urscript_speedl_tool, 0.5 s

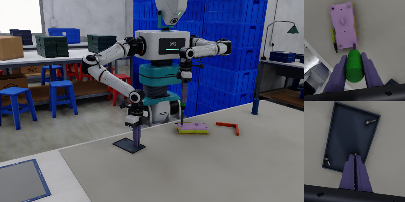R -63 626 1217, 0 100 0, 55 0 83, 3. L 186 434 1383, 0 100 0, 6 0 -100, 32. Base. Camera 1401, 1 31 95, 100 -3 0

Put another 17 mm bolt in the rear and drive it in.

speedl(in_tool([-0.010, 0.012, -0.039, 0.00, 0.05, 0.08]), a=5) # right
rq_move(248) # right
speedl(in_tool([0.000, 0.000, 0.000, 0.00, 0.00, 0.00]), a=5) # left
rq_move(255) # left
set_base([0.000, 0.000, 0.000])
